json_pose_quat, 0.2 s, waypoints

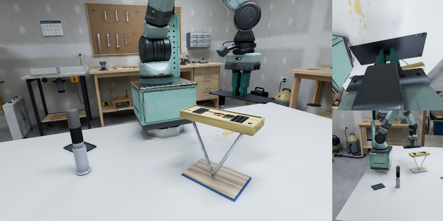R 317 168 235, -1 0 -100, 94 34 -1, 17. Camera 816 -258 370, -91 30 -30, 33 94 -4
{"arm": {"position": [0.317, 0.168, 0.235], "rotation": [0.001, -0.573, -0.819, 0.003], "gripper": 0.017}}

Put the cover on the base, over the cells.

{"arm": {"position": [0.345, 0.127, 0.250], "rotation": [0.001, -0.556, -0.831, 0.003], "gripper": 0.000}}
